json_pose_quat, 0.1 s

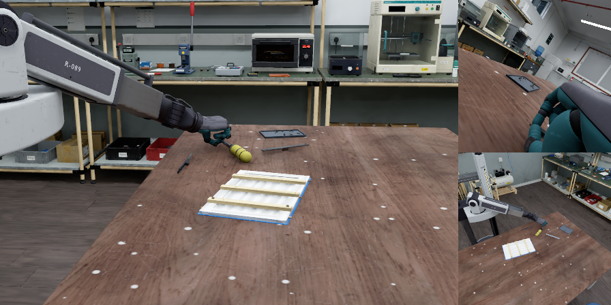R 448 658 770, 31 37 -87, 76 46 47, 0, tips 19 43 103, 20 54 102, 7 33 70, -8 29 65, -17 31 57. Base. Camera 604 -920 1165, -8 96 -26, 100 8 0
{"arm": {"position": [0.448, 0.658, 0.770], "rotation": [0.049, 0.459, 0.852, 0.246], "gripper": 0.000, "thumb": [0.019, 0.043, 0.103], "index": [0.020, 0.054, 0.102], "middle": [0.007, 0.033, 0.070], "ring": [-0.008, 0.029, 0.065], "little": [-0.017, 0.031, 0.057]}, "base": [0.000, 0.000, 0.000]}

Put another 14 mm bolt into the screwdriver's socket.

{"arm": {"rotation": [0.063, 0.454, 0.848, 0.268], "thumb": [0.018, 0.049, 0.098], "index": [0.020, 0.050, 0.101], "ring": [-0.008, 0.029, 0.063], "little": [-0.016, 0.031, 0.058]}}
